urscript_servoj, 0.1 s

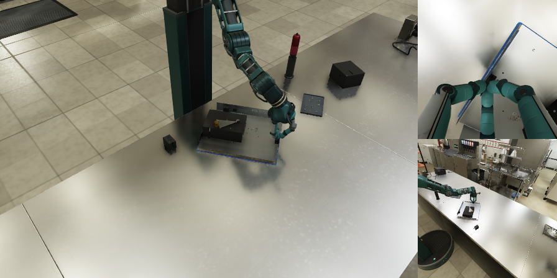R joints 25 49 44 38 -72 116, 644 -180 57, 5 4 -100, -83 -56 -6, 1, tips 0 -10 151, 7 4 151, -7 4 150. Torso joints 624. Base. Camera 1154 -1002 932, -54 48 -69, 67 74 0
servoj([0.4333, 0.8600, 0.7685, 0.6705, -1.2570, 2.0217])
rq_move(253)
set_thumb([0.000, -0.010, 0.151])
set_index([0.007, 0.004, 0.151])
set_middle([-0.007, 0.004, 0.150])
set_torso([0.624])
set_base([0.000, 0.000, 0.0000])

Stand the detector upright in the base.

servoj([0.4337, 0.8593, 0.7706, 0.6706, -1.2574, 2.0217])
rq_move(255)
set_thumb([0.000, -0.002, 0.146])
set_index([0.002, 0.003, 0.148])
set_middle([-0.002, 0.003, 0.148])
set_base([0.000, 0.000, -0.0004])
